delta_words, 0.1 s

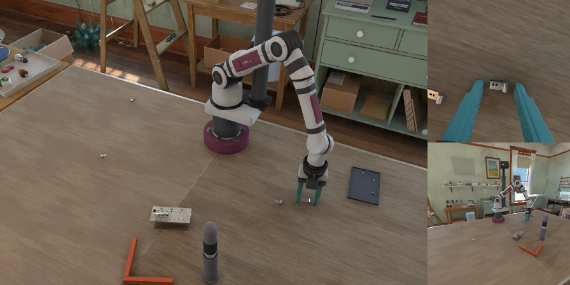R 286 946 780, 0 100 0, 98 0 -21, 41. Camera 1718, -1 67 75, 100 1 0

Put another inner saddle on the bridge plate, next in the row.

R down 2 tipaway 0 close 24
